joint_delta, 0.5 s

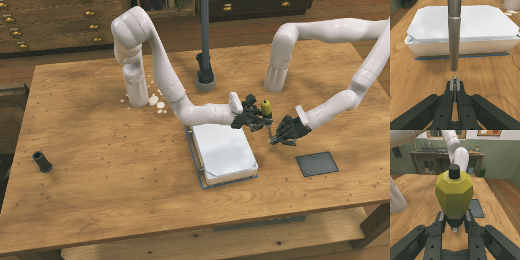R joints 11 44 -21 110 -94 50 -26, 423 145 219, -8 94 -33, 100 9 2, 32. L joints -54 66 -52 118 -3 28 109, 419 221 58, 1 -77 -64, -100 -2 1, 2. Camera 1148 -213 1131, -61 8 -79, 14 99 0

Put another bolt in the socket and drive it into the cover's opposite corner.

R506514500499488496516468 L431621471450510578570498
